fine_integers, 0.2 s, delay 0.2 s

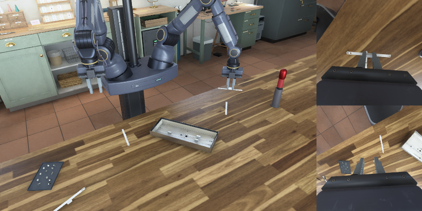R 342 -338 275, 0 -1 -100, 34 94 -1, 30. L 404 418 89, 0 0 -100, 73 69 0, 17. Base. Camera 1277 -508 742, -76 38 -53, 48 87 -6
34176,-33786,27460,-5432,-30938,87,3041,40422,41810,8908,-12426,-28801,-43,1743,0,0,0

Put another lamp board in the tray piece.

34178,-33814,27444,-5432,-30937,77,3041,42117,31801,9021,-12977,-28548,41,1363,-2,-2,0
